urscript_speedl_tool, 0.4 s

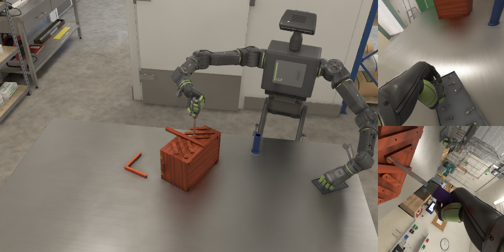R 29 961 1366, -19 27 -94, 97 20 -14, 0, tips 35 62 103, 20 35 71, 5 34 70, -9 31 66, -21 38 55. L 674 1307 1292, -10 96 27, 94 0 33, 0, tips 18 -35 106, 19 -58 108, 7 -43 74, -10 -40 66, -22 -39 60. Base. Camera 2090, 1 60 80, 100 -1 0

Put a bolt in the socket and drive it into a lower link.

speedl(in_tool([-0.005, -0.001, -0.002, 0.00, 0.00, 0.00]), a=5) # right
rq_move(255) # right
set_thumb([0.000, 0.000, 0.000]) # right
set_index([0.000, 0.000, 0.000]) # right
set_middle([0.000, 0.000, 0.000]) # right
set_ring([0.000, 0.000, 0.000]) # right
set_little([0.000, 0.000, 0.000]) # right
speedl(in_tool([0.000, 0.000, 0.000, 0.00, 0.00, 0.00]), a=5) # left
rq_move(253) # left
set_thumb([0.000, 0.000, 0.000]) # left
set_index([0.000, 0.000, 0.000]) # left
set_middle([0.000, 0.000, 0.000]) # left
set_ring([0.000, 0.000, 0.000]) # left
set_little([0.000, 0.000, 0.000]) # left
set_base([0.000, 0.000, 0.000])
